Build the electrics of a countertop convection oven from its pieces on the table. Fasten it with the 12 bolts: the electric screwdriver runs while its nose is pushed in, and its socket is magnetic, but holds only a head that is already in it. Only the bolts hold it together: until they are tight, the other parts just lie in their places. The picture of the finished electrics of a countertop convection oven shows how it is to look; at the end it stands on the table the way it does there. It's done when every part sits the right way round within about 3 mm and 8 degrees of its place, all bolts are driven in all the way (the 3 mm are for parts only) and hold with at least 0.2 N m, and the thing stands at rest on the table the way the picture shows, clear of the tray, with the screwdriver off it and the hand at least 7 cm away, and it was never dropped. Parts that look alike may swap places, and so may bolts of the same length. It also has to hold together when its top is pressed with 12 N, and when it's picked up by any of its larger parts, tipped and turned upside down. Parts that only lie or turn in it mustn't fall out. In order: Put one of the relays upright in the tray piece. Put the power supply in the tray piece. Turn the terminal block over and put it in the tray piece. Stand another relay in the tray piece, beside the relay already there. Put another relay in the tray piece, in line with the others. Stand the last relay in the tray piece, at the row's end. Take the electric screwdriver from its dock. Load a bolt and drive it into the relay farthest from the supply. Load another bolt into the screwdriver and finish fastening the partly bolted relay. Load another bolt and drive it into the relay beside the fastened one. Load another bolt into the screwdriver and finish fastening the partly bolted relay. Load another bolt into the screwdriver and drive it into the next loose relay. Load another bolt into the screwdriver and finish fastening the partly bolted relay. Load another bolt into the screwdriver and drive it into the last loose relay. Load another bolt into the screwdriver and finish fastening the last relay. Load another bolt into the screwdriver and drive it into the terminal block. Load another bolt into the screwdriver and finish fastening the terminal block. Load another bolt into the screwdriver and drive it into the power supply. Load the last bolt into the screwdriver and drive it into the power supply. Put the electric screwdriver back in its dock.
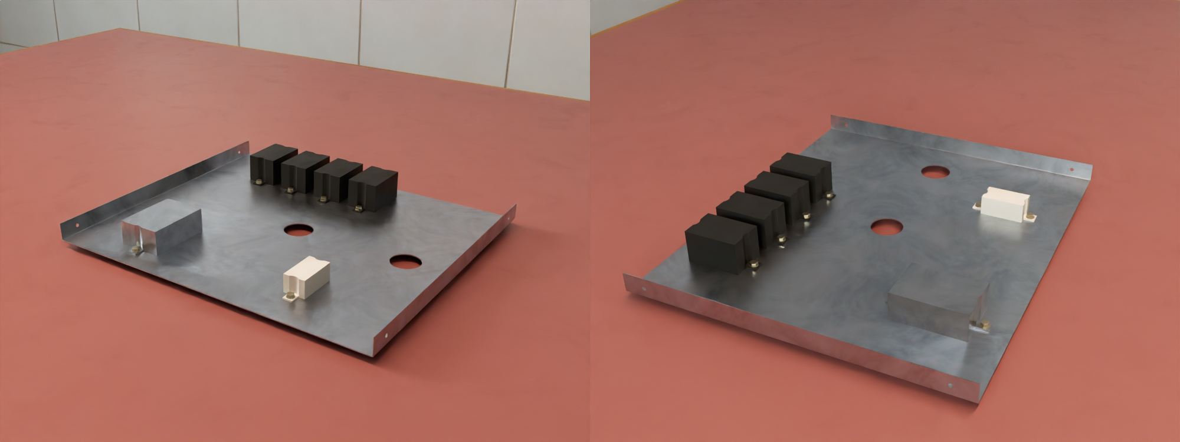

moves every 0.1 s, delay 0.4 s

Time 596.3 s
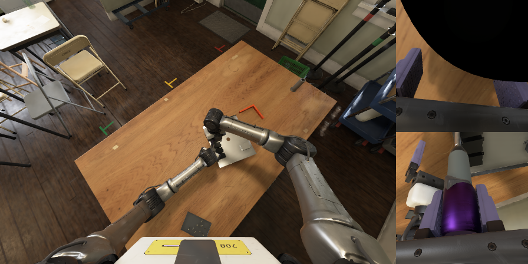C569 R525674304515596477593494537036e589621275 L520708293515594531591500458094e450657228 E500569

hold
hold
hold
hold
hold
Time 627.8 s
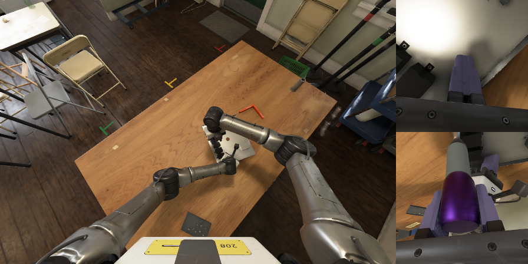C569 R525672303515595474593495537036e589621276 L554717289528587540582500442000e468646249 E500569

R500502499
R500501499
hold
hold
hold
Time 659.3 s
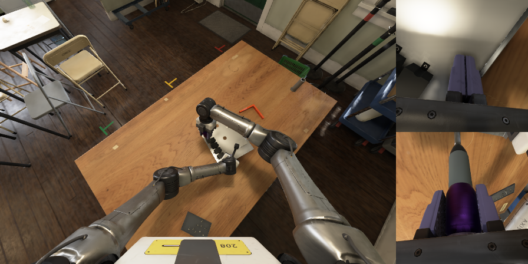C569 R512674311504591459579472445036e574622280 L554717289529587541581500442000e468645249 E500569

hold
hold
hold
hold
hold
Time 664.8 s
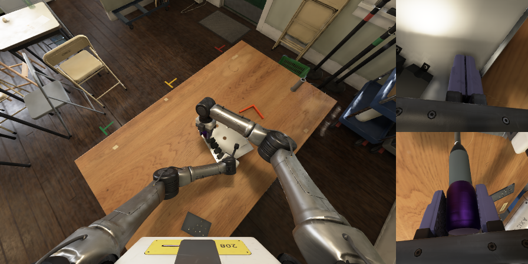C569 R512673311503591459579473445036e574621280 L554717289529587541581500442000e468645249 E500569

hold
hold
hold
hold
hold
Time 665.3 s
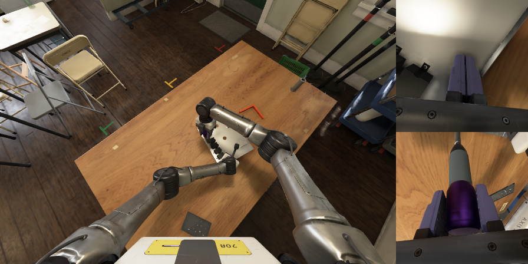C569 R512673311504591459579472445036e574621280 L554717289529587541581500442000e468645249 E500569

hold
hold
hold
hold
hold
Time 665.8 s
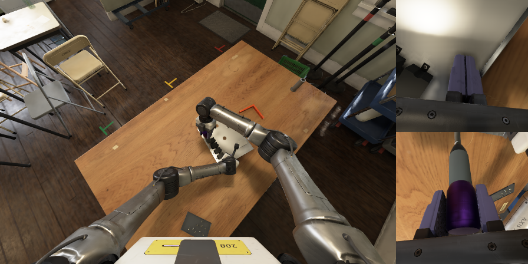C569 R512673311504591459579472445036e574621280 L554717289529587541581500442000e468645249 E500569

hold
hold
hold
hold
hold
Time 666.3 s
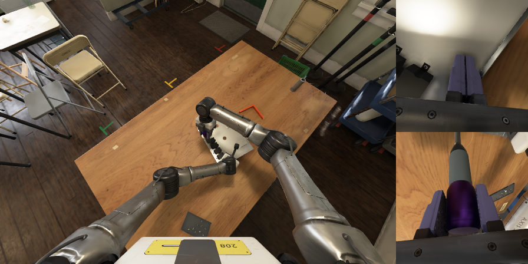C569 R512673311504591459579472445036e574621280 L554717289529587541581500442000e468645249 E500569

hold
hold
hold
hold
hold
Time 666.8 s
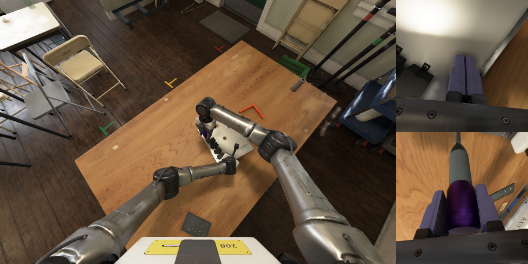C569 R512673311504591459579472445036e574621280 L554717289529587541581500442000e468645249 E500569

hold
hold
hold
hold
hold
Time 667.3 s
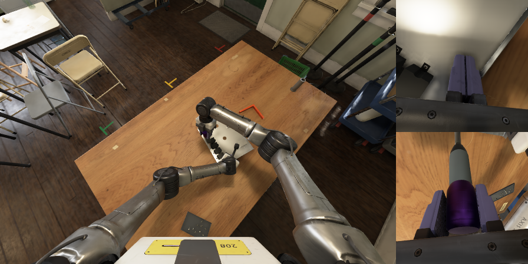C569 R512673311503591459579472445036e574621280 L554717289529587541581500442000e468645249 E500569

R500503498
R500502499
hold
R500502498
R500502498
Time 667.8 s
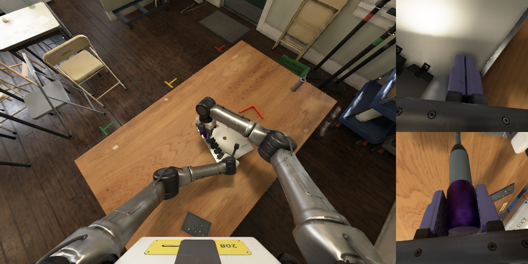C569 R512673311504591459579472445036e574621280 L554717289529587541581500442000e468645249 E500569

hold
hold
hold
hold
hold
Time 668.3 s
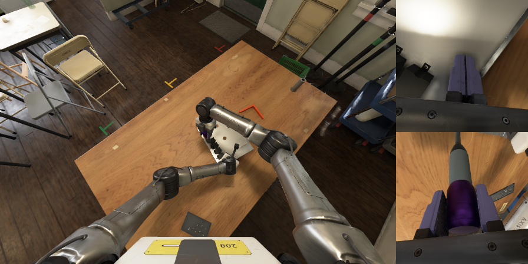C569 R512673311503591459579472445036e574621280 L554717289529587541581500442000e468645249 E500569

hold
hold
R501502499
hold
hold
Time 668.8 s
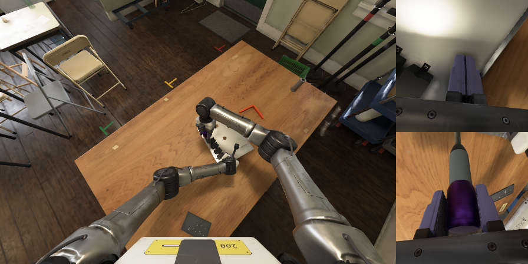C569 R512673311504591459579472445036e574621280 L554717289529587541581500442000e468645249 E500569

hold
hold
hold
hold
hold
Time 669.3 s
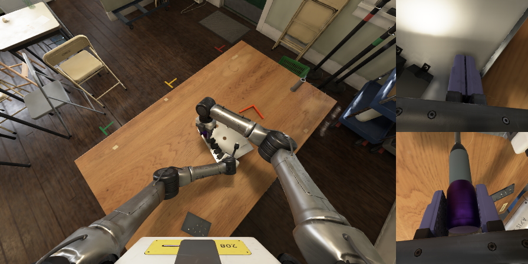C569 R512673311504591459579472445036e573621280 L554717289529587541581500442000e468645249 E500569

hold
hold
hold
hold
hold
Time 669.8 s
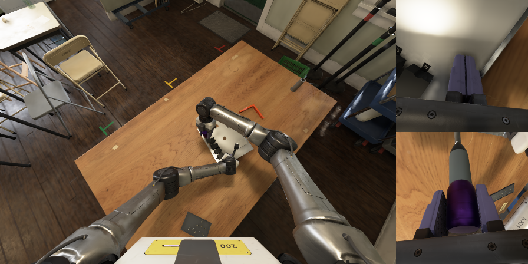C569 R512673311504591459579472445036e573621280 L554717289529587541581500442000e468645249 E500569

hold
hold
hold
hold
hold
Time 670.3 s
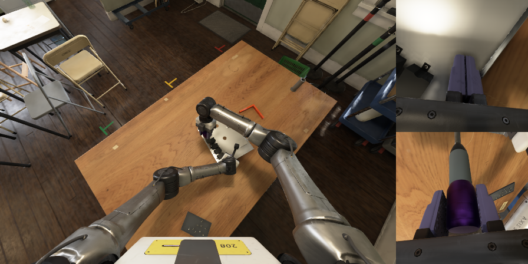C569 R511673311503591459579473445036e574621280 L554717289529587541581500442000e468645249 E500569

hold
L500501499
L499502499
L499503499
hold
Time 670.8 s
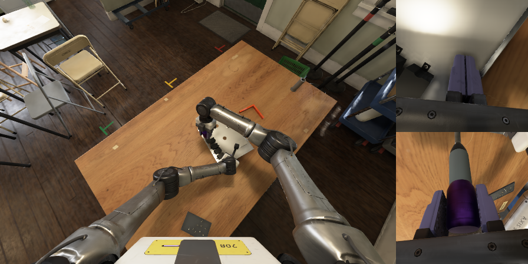C569 R512673311503591459579472445036e574621280 L554717289529587541581500442000e468645249 E500569

L499504499
hold
hold
hold
hold
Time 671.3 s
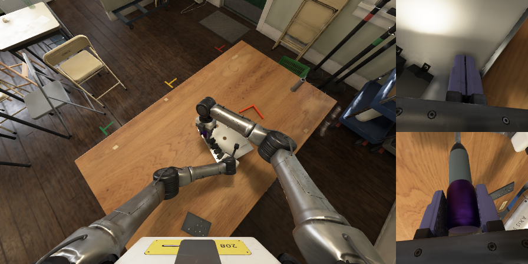C569 R511673311502591458579473445036e574621280 L554717289529586541581500442000e468645249 E500569

hold
hold
hold
hold
R500502499500500499500
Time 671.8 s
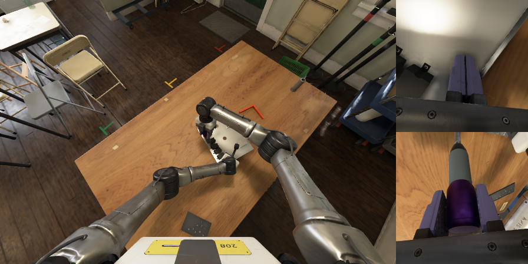C569 R512673311504591459579472445036e573621280 L554717289529587541581500442000e468645249 E500569

R498503499500500499500
R497503499501500499500
R498503499501499498500
R496503498501499497500
R495503498501500498500
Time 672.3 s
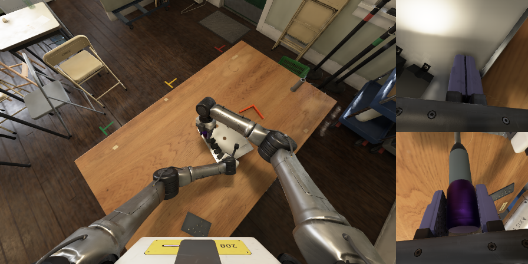C569 R511673311504591458579472445036e573621280 L554717289529587541581500442000e468645249 E500569

R496503500502500498500
R497504499501499497500
R496504498500499497500
R496504498500500498500
R497504500502500499500
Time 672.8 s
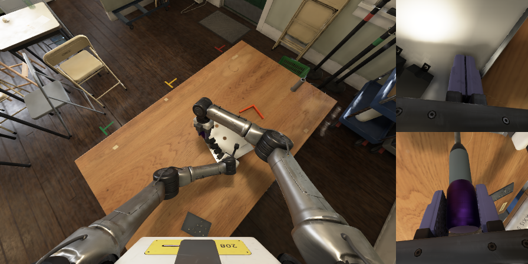C569 R509674311507591459578469445036e570621281 L554717289529586541581500442000e468645249 E500569

R499503499
R499502498500500500500
R499502499501500501500
hold
hold
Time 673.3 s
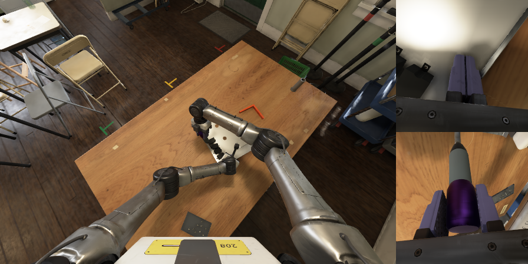C569 R507674311513591460577465446036e566621281 L554717289529587541581500442000e468645249 E500569

hold
hold
hold
hold
hold
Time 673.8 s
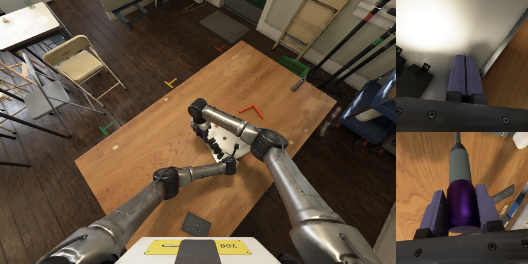C569 R507674311513591460577465446036e566620281 L554717289529587541581500442000e468645249 E500569

hold
hold
hold
R500503499
hold
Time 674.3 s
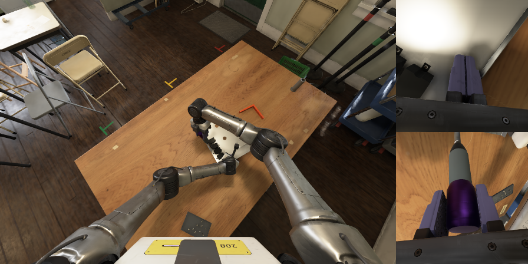C569 R507674311513590459577465447036e566621281 L554717289529587541581500442000e468645249 E500569

hold
hold
hold
hold
hold
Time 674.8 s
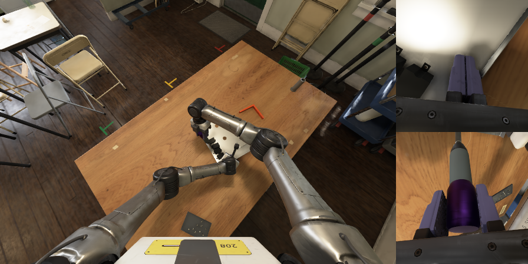C569 R507674311514590459576464446037e566620281 L554717289529587541581500442000e468645249 E500569

hold
hold
hold
hold
R499503500501500502500
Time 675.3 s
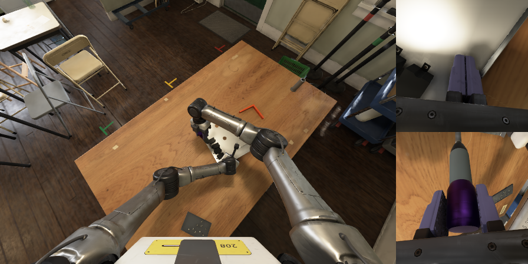C569 R507674311514590460576464446037e566620281 L554717289529587541581500442000e468645249 E500569

R499503500500500501500
R497504500500500501500
R497504501500500501500
R497504502500500500500
R497504502499500500500
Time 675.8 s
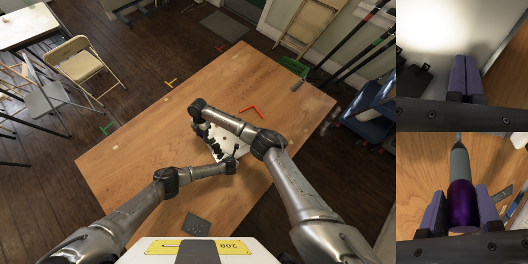C569 R507674311515590458576463447037e565620282 L554717289529587541581500442000e468645249 E500569

R497504502499500500500
R498504502500501500500
R497503501
R498502500500500500500
R498502500
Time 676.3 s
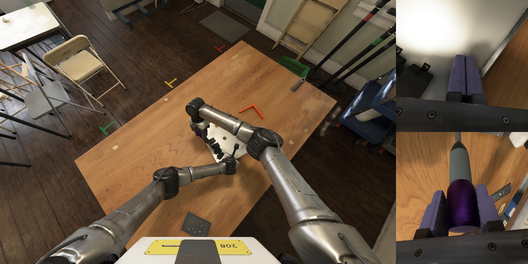C569 R506675312518588456575459448036e560620282 L554717289529587541581500442000e468645249 E500569

hold
hold
hold
hold
hold
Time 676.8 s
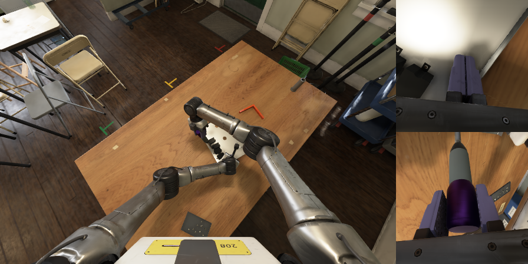C569 R505675313519587455573457448036e558619283 L554717289529587541581500442000e468645249 E500569

hold
hold
hold
hold
hold
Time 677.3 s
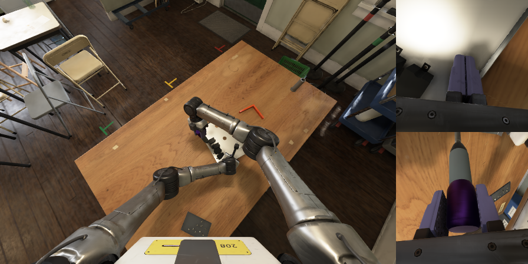C569 R505675313519587455573457448036e558619283 L554717289529587541581500442000e468645249 E500569

hold
hold
hold
hold
hold
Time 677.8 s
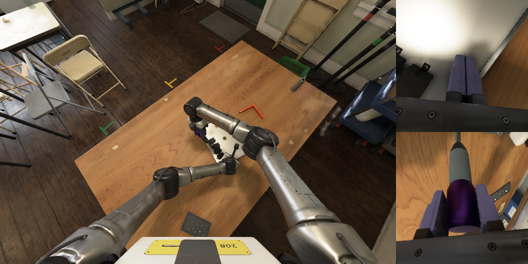C569 R505675312520587455573457448036e558619283 L554717289529587541581500442000e468645249 E500569

hold
hold
hold
hold
hold
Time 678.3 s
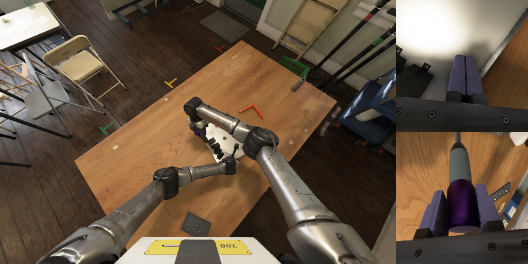C569 R505675312520587455573457448036e558619283 L554717289529587541581500442000e468645249 E500569

hold
hold
hold
hold
hold
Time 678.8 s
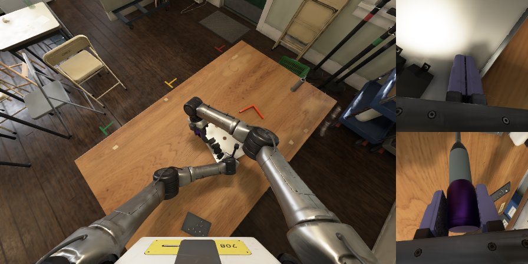C569 R505675312520587455573457448036e558619283 L554717289529587541581500442000e468645249 E500569

hold
hold
hold
hold
hold
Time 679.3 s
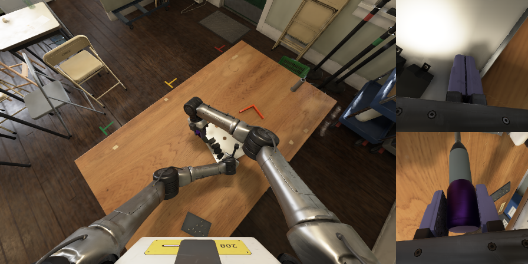C569 R505675312520587455573457448036e558619283 L554717289529587541581500442000e468645249 E500569

hold
hold
hold
hold
hold
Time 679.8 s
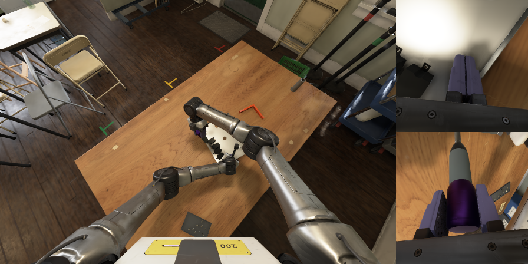C569 R505675312520587455573457448036e558619283 L554717289529587541581500442000e468645249 E500569

hold
hold
hold
hold
hold
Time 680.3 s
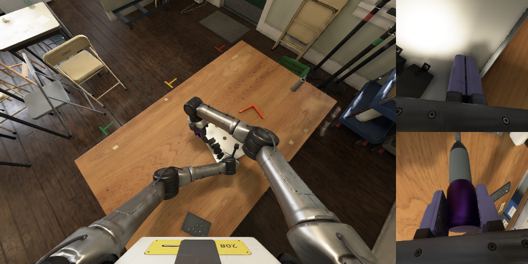C569 R505675312519587455573457448036e558619283 L554717289529587541581500442000e468645249 E500569

hold
hold
hold
hold
hold
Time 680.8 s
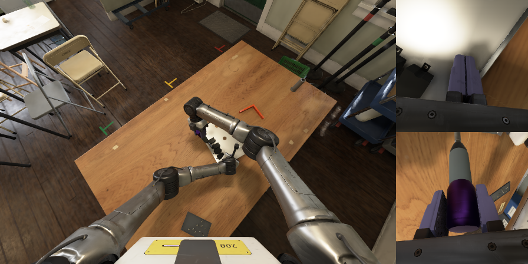C569 R505675312520587455573456448036e558619283 L554717289529587541581500442000e468645249 E500569

R499501499
hold
R499501499
hold
R499500500
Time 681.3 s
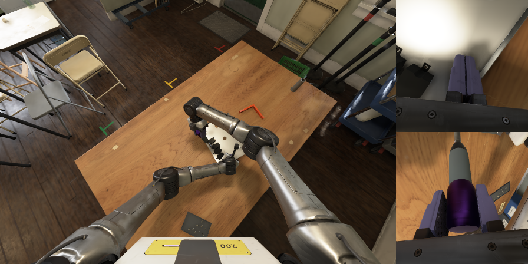C569 R505675312520587455573456448036e558619283 L554717289529587541581500442000e468645249 E500569

hold
R498499500
hold
R498499500
R498499500
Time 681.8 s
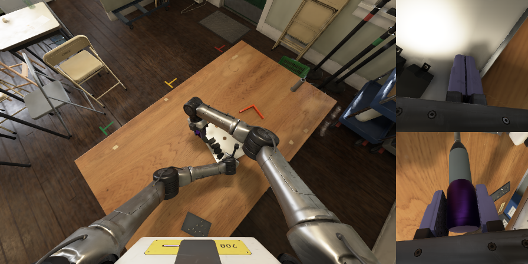C569 R505675312520587455573457448036e558619283 L554717289529587541581500442000e468645249 E500569

Re501495503
hold
R499498501e502493505
hold
hold
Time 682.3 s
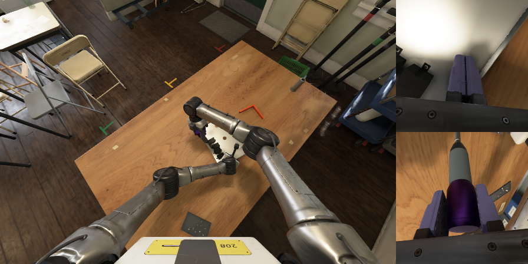C569 R504675312519588456574457448036e558618283 L554717289529587541581500442000e468645249 E500569

hold
hold
hold
R500500500
hold
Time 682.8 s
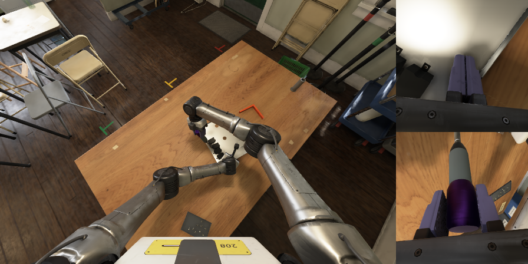C569 R504674313518588456574458448036e558617284 L554717289529587541581500442000e468645249 E500569

hold
hold
hold
hold
hold
